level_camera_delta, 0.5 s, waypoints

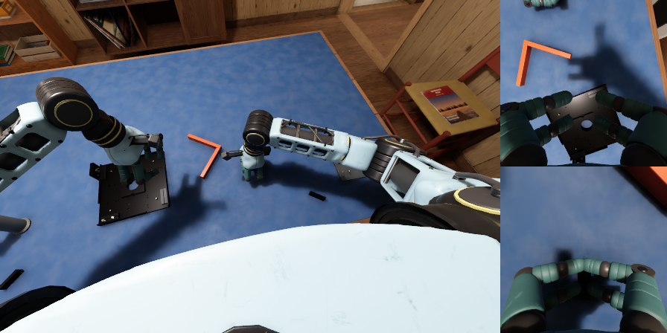R -4 597 282, -11 99 -3, -23 0 97, 0, tips 19 -5 108, 19 5 108, -19 12 109, -19 -11 110. L -244 450 220, 21 98 -3, -11 0 -99, 26, tips 19 21 109, 19 -21 109, -19 -21 109, -19 21 109. Base. Camera 1359, 0 90 44, 100 0 0

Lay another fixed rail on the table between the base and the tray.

R500501500499501501524t500485501i500515501m500509500r500489499 L501500500500500500499t500500500i500500500m500500500r500500500 B500500500
